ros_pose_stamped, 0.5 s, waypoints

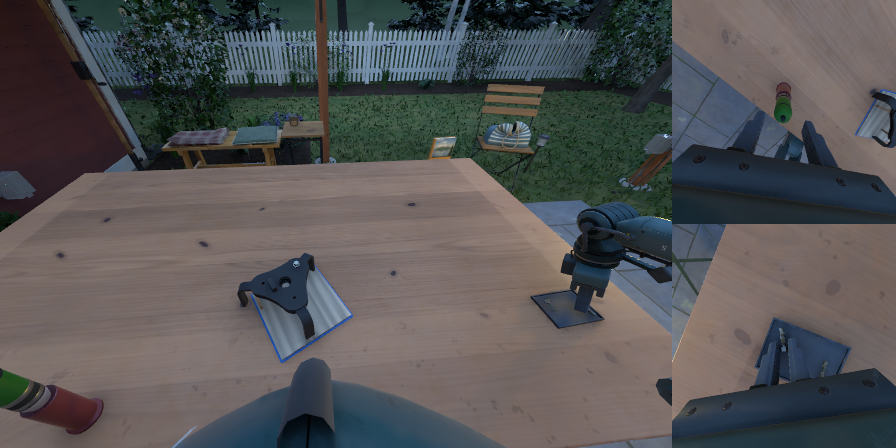R 350 -580 22, -27 -21 -94, -63 78 1, 13. L 242 406 239, 0 0 -100, 48 -88 0, 52. Base. Head -5 41. Camera 113 -7 504, 75 -6 -66, -8 -100 0
right_pose: {position: {x: 0.3503, y: -0.5798, z: 0.0217}, orientation: {x: 0.328, y: -0.928, z: 0.054, w: 0.165}}
right_gripper: {position: 0.0134}
left_pose: {position: {x: 0.2423, y: 0.4058, z: 0.2389}, orientation: {x: -0.968, y: -0.249, z: 0.000, w: 0.002}}
left_gripper: {position: 0.0524}
base: {forward: 0.0000, left: 0.0000, turn_left: 0.000}
head: {pan: -0.083, tilt: 0.717}

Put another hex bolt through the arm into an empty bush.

right_pose: {position: {x: 0.3606, y: -0.4114, z: 0.1083}, orientation: {x: 0.476, y: -0.872, z: -0.092, w: 0.075}}
right_gripper: {position: 0.0000}
left_pose: {position: {x: 0.2421, y: 0.4059, z: 0.2388}, orientation: {x: -0.968, y: -0.249, z: 0.000, w: 0.002}}
base: {forward: 0.0000, left: 0.0001, turn_left: 0.000}
